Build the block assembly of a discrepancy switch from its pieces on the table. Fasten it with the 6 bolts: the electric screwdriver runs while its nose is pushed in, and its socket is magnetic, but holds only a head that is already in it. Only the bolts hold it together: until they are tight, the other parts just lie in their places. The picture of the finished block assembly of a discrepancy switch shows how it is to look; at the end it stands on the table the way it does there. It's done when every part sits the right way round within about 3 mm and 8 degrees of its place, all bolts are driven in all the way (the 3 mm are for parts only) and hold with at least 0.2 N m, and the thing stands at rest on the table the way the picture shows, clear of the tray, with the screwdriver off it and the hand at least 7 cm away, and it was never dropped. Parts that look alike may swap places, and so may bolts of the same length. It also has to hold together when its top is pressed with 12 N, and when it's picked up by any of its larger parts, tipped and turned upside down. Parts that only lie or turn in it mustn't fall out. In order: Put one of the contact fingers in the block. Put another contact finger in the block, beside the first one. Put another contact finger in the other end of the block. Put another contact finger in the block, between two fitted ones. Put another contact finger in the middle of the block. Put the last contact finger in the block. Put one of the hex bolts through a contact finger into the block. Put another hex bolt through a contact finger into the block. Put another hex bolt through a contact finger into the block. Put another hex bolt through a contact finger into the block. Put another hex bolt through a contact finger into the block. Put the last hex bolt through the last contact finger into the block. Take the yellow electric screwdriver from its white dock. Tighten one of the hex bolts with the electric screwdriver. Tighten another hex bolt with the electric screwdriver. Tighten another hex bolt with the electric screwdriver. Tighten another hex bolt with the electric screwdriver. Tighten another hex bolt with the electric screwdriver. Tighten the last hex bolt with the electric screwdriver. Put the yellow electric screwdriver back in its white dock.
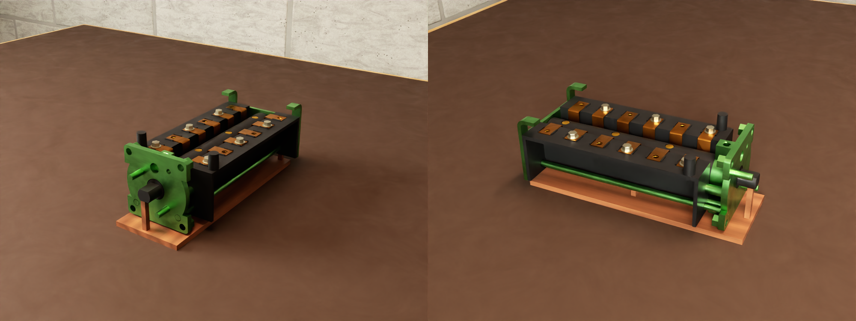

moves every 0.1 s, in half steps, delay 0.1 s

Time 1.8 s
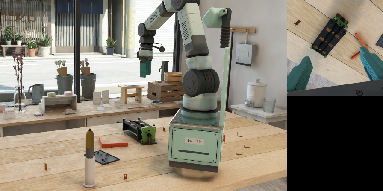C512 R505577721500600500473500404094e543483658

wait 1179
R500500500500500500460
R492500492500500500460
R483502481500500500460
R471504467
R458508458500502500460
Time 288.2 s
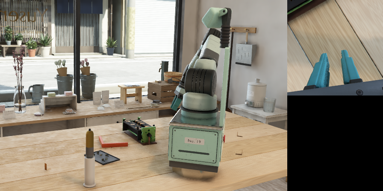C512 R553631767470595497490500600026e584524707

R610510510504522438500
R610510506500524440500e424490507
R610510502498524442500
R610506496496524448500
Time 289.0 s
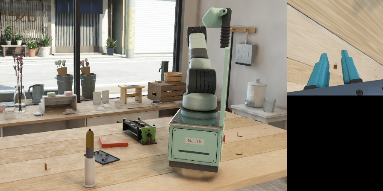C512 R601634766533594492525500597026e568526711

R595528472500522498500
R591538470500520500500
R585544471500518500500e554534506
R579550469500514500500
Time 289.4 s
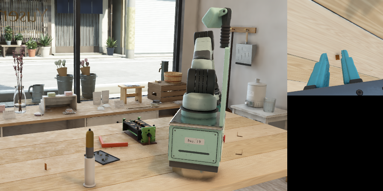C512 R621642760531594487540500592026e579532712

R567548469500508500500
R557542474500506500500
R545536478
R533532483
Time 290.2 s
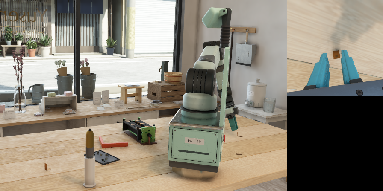C512 R636656753530594485544500590026e589542713

R500500500
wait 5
R500500500500500500493
R502506500
R502514500500502500500
R502518498500502500504
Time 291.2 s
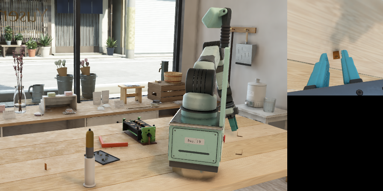C512 R636656753530594485544500590019e589543714

R502516498
R502514500
R500512502
R500512500
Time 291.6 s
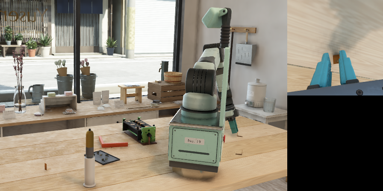C512 R636660753530594485545500589019e589545714

R500510500
R502508500
R502506502
R500504502
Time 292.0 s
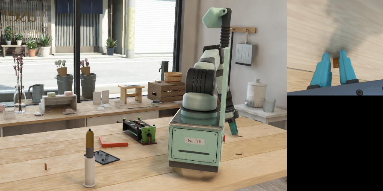C512 R636662753530594485545500589019e590547715

hold
hold
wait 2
R500500500500502500497
Re506498498
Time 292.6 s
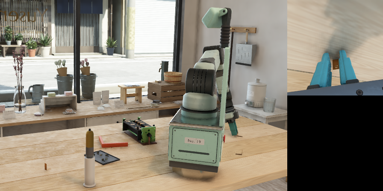C512 R636662753530594485545500589019e590547715

hold
R502500498500500500497
hold
R500500500500500500497
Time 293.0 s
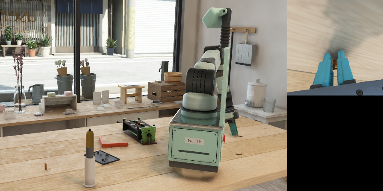C512 R636662753530594485546500589014e591547714

hold
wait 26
R500498500
R498486500
R492472502
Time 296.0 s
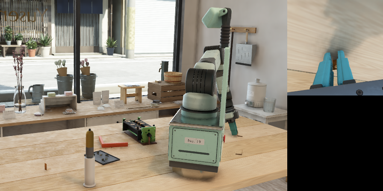C512 R636661753530594485546500589013e590546714

R476460511500498500500
R461454518500496500500
R445446520500494500500
R433440521500492500500
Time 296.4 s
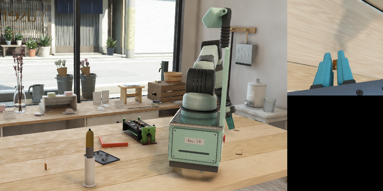C512 R628651756531594486543500590013e584538713

R425440521500486500500e454448490
R417442521500482500500
R411452520500480500500
R405462516500478500500
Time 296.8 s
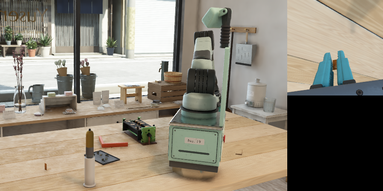C512 R611639761532594490532499595013e573527711

R402470512500478504500e455466486
R396476510500476510500
R394486504503476522500
R388492500505476536500
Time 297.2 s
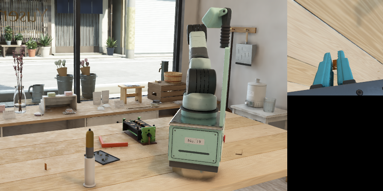C512 R588634762526597497514500599013e565520708

R392494496504478548500e559478480
R390494494502476556500
R393492488500476560500
R397492482498478560500
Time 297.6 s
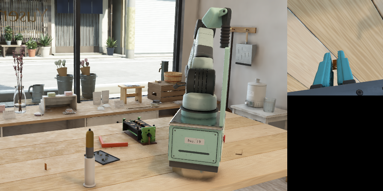C512 R565633761488599500496500600013e579517704

R399492478494478560500e590540496
R401490474492476558500
R403492470490476558500
R403494468486478559500
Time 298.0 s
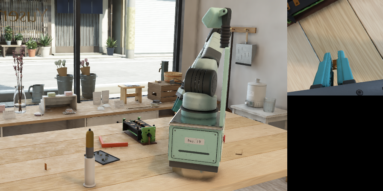C512 R543631755450586489479500598013e595527704

R404496464484478559500e555602520
R406498458482478559500
R412502453480482555500
R416504453480484551500
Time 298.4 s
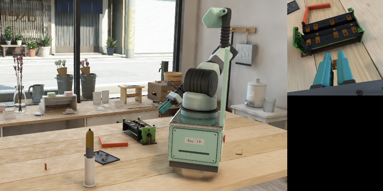C512 R523631746423556469463500593013e603549709

R426506453486488539500
R440510458489494524500
R450510462493496514500
R463512467496498508500
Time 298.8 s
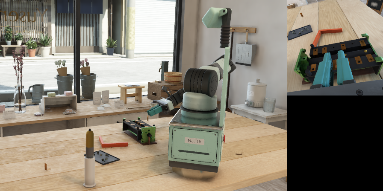C512 R509632737416536460457500590013e602562712

R477512479
R488514488
R496510496
hold
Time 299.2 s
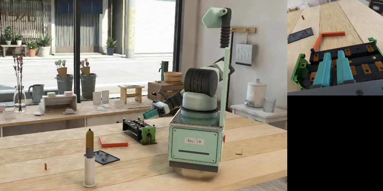C512 R505635734415534460457500590013e601564713

hold
R500500500
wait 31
R500506500498500504500
R500514500496500506500e504534500
R498520502498500506500
